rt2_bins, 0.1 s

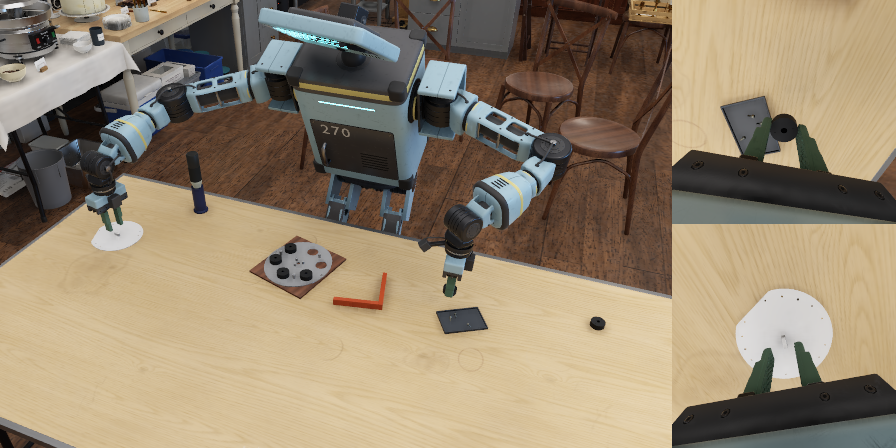R 493 -629 47, -1 0 -100, -98 18 1, 30. L 425 394 66, -1 -4 -100, -100 -7 1, 35. Base. Camera 1605 540 1090, -76 -30 -58, -37 93 0

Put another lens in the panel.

0 128 128 128 128 128 128 186 127 110 128 128 127 124 209 128 128 128
